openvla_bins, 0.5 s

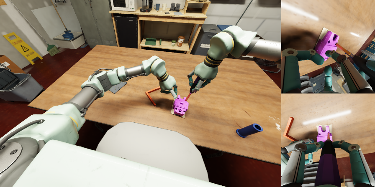R 298 -36 518, -1 62 79, 55 66 -51, 26, tips 0 -20 144, 17 12 144, -19 12 144. L 214 6 589, 59 60 53, 67 -74 9, 9, tips 0 0 147, 17 -9 108, -16 -9 108. Base. Camera 559, 0 -63 -78

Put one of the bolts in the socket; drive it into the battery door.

128 129 129 128 128 128 20 128 128 128 128 128 128 129 128 127 128 128 128 128 128 128 18 128 128 128 128 128 128 128 128 128 128 128 128
